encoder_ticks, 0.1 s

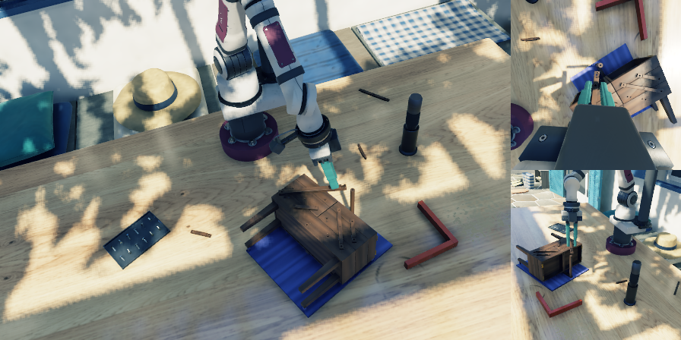R joints -14 18 118 6 45 -89, 345 132 152, 7 21 -97, 98 -22 2, 16. Camera 971 -83 947, -67 5 -74, 24 96 -14
1890,2247,3389,2114,2562,1041,16

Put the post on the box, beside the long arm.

1910,2271,3401,2181,2536,989,16
